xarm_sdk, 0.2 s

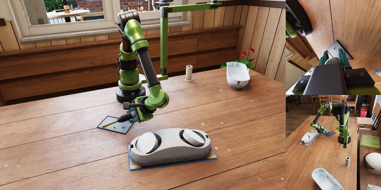R 266 -60 56, -64 -34 -69, 71 7 -70, 35. Camera 967 -203 556, -84 24 -49, 30 95 -5
arm.set_servo_cartesian([265.6, -60.3, 55.5, -134.5, 11.6, 107.0])
arm.set_gripper_position(314)

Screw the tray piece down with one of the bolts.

arm.set_servo_cartesian([265.8, -66.0, 55.6, -134.6, 11.6, 106.7])
arm.set_gripper_position(0)
